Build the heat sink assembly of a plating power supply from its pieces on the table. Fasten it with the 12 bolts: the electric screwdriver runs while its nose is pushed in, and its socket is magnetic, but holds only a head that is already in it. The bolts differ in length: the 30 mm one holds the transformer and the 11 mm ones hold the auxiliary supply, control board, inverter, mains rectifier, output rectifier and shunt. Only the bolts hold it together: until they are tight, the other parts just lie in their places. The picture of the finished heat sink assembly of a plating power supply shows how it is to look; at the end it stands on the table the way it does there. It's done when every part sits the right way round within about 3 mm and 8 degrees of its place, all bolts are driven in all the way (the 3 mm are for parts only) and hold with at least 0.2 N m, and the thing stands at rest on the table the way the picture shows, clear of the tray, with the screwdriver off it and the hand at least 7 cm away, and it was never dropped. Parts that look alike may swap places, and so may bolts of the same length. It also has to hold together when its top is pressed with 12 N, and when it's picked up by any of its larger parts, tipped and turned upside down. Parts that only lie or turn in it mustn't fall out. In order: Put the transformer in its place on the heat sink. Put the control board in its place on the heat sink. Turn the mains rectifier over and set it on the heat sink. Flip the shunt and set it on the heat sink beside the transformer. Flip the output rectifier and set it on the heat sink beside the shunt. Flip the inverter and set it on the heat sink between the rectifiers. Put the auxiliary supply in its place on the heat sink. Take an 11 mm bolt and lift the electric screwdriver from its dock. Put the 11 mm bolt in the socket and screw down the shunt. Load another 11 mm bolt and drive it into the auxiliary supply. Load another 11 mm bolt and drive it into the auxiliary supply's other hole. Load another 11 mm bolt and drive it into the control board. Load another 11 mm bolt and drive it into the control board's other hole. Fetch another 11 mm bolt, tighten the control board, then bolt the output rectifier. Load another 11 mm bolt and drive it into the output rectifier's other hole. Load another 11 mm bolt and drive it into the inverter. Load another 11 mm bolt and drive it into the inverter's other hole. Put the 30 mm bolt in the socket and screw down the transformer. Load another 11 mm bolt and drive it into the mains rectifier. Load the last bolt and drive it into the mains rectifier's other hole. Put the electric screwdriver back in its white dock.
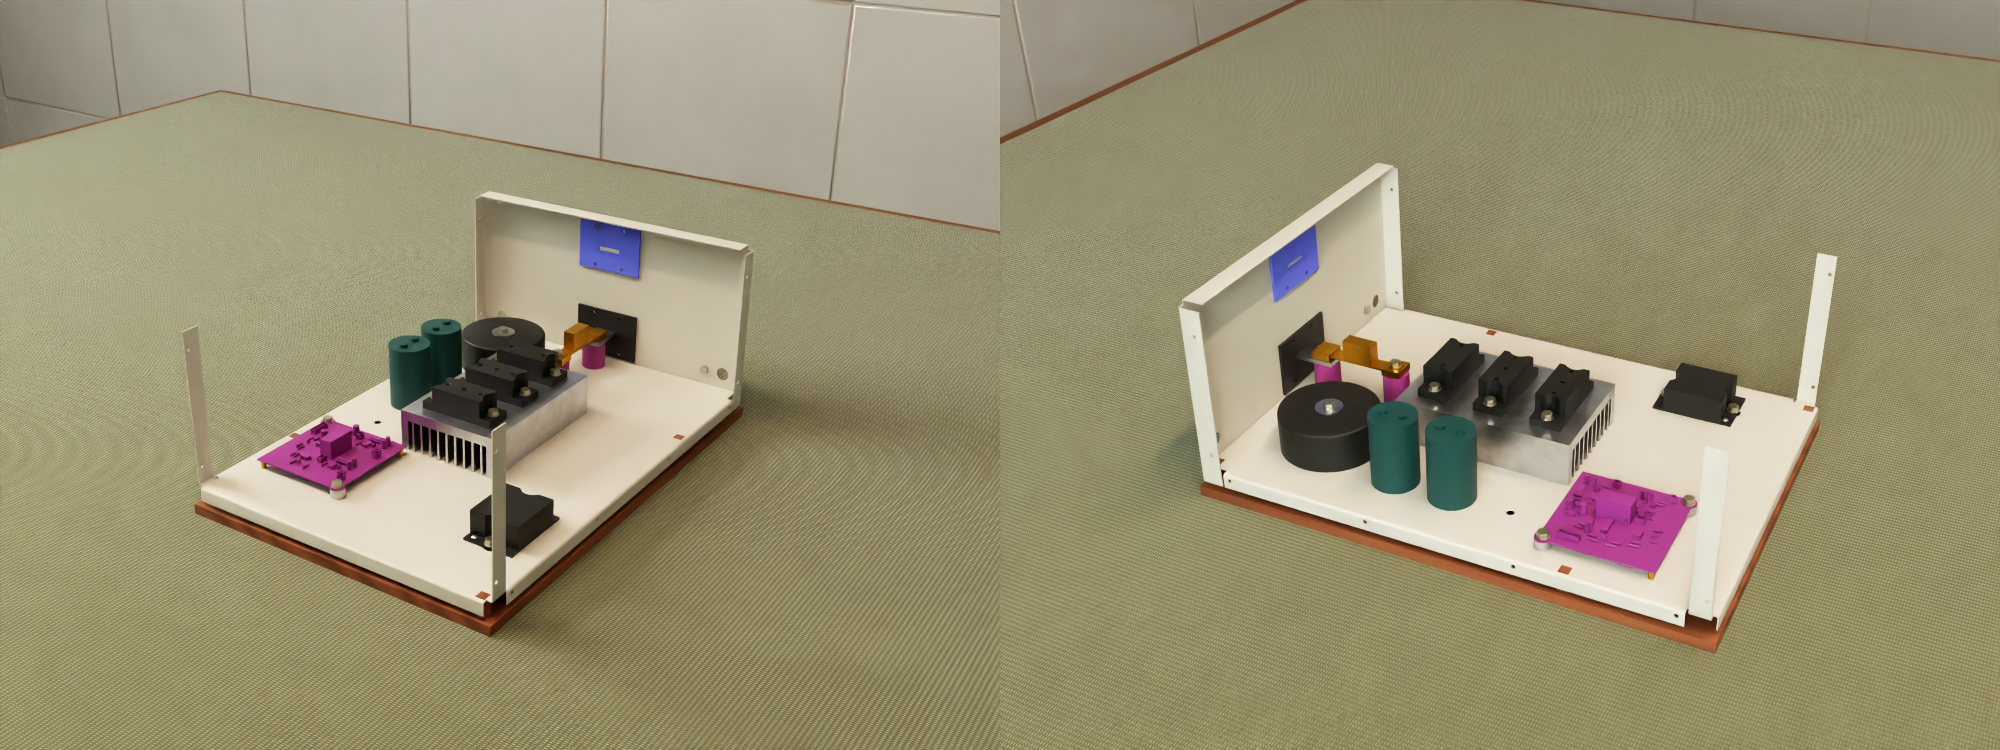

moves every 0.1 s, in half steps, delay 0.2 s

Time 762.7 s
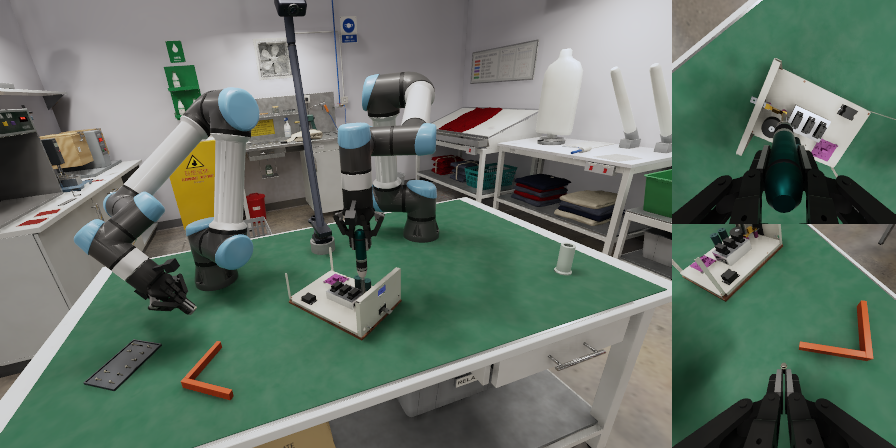C522 R392623424564577498488508401002 L505596442500600500404500527030

R553490518493498471500
R554490519493496471500 L500508500
R555490521495496473500
R557492520495498473500
R561494518495498473500
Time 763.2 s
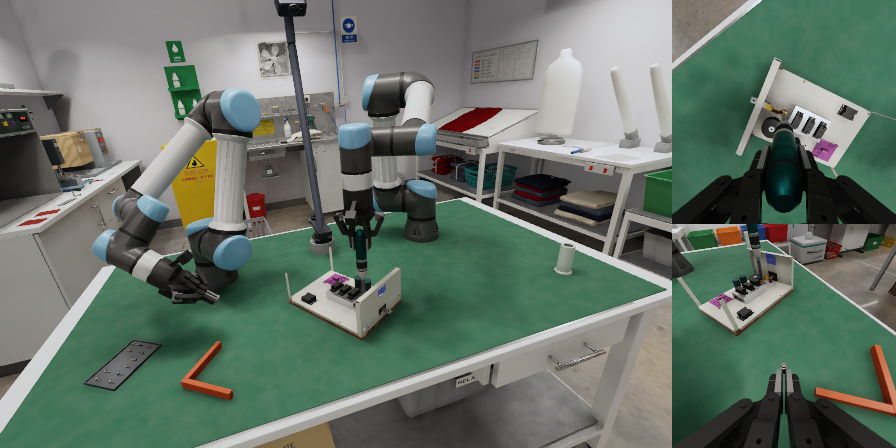C522 R406620429581558496493504400002 L505596442500600500404500527030

R560496517493498474500
R554500514496498480500 L500508500
R543504507497500487500
R535508504
R523508502497500497500
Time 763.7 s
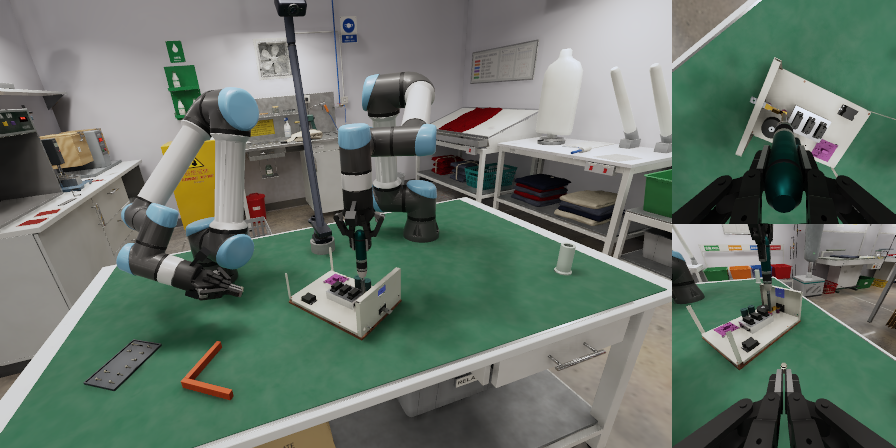C522 R422619433592539496495501400002 L505596442500600500404500527030

R517506501
R513504499 L500508500
R508504501
R503502500
hold
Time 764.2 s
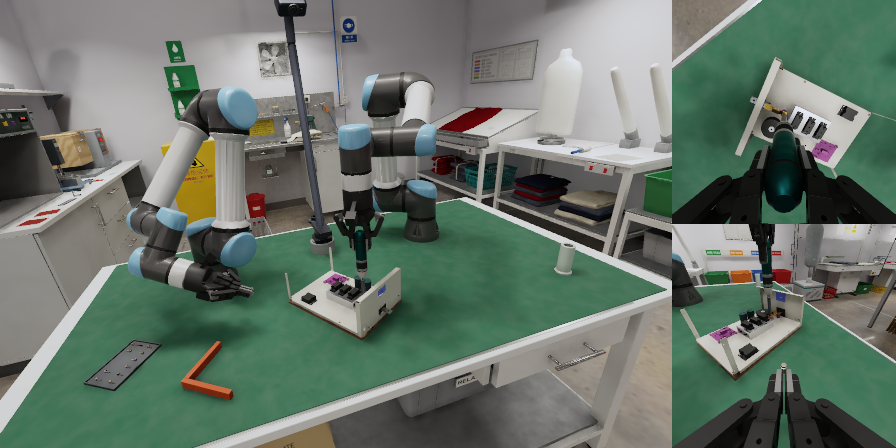C522 R427621433593537495495500400002 L505596442500600500404500526030

hold
hold
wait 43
L501498502
L501478502
L493460501500498500500
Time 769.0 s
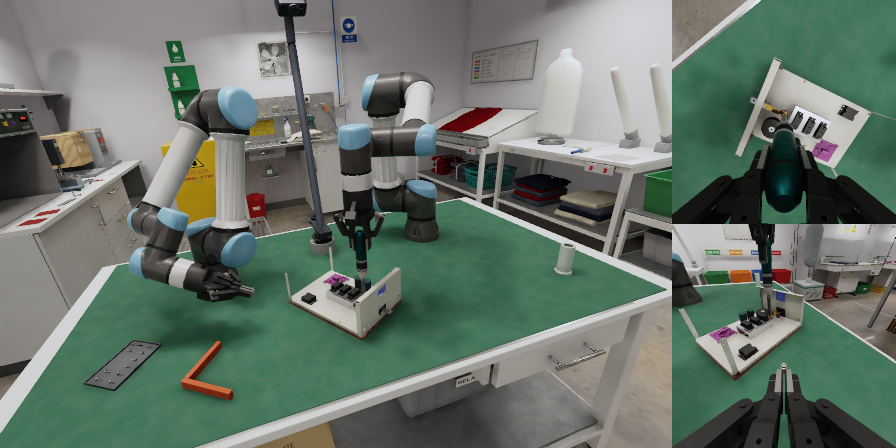C522 R427621433593537495495499400002 L505596442500600500404500527030

L479444497500492500500
L461444494500482500500
L437448491500472500500
L423454490500466500500
L414462490500464500500
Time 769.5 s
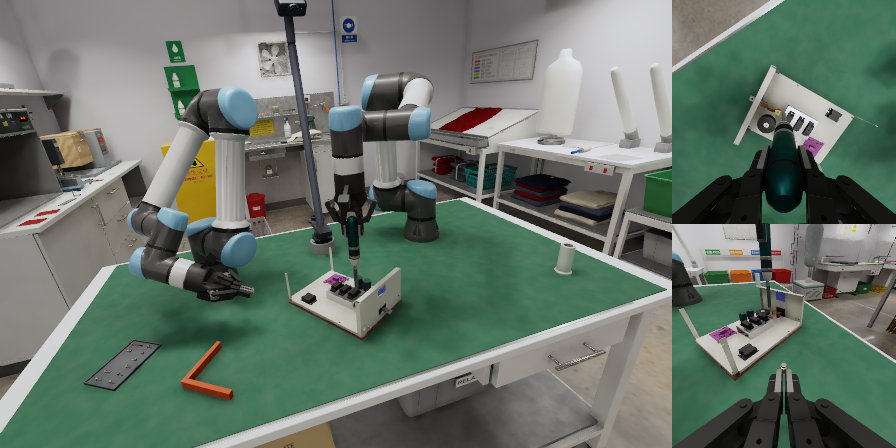C522 R427621433593537495495500400002 L499584442500600500402500518030

L414468490501462502500
L414472490501462502500
L416474488498464501500
L416474488498464501500
L416472488500462503500
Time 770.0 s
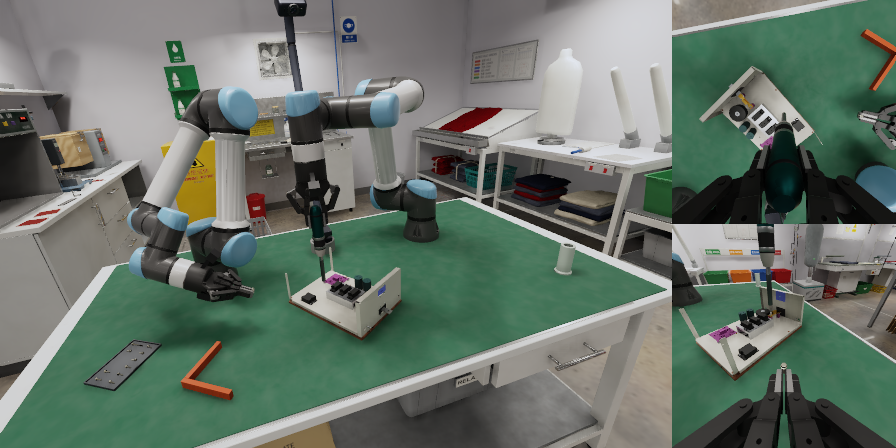C522 R427621433593537495495499400002 L476575439501600500402501483030

L416472488501462502500
L417474490500464500500
L416476488500464500500
L416476488498464501500
L417480490500464503500
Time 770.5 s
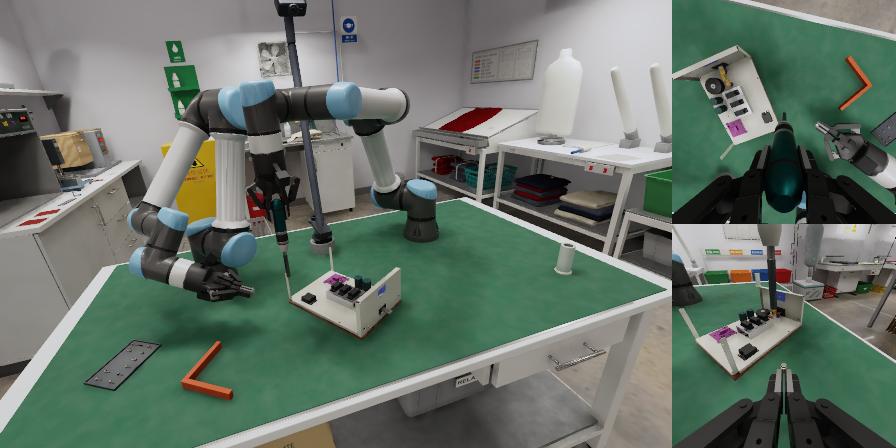C522 R427621433593537495495500400002 L453568436501600500414501449030

L423488490501466502500
L435502490500472500500
L452514494500480500500
L476522497500488500500
L492526499
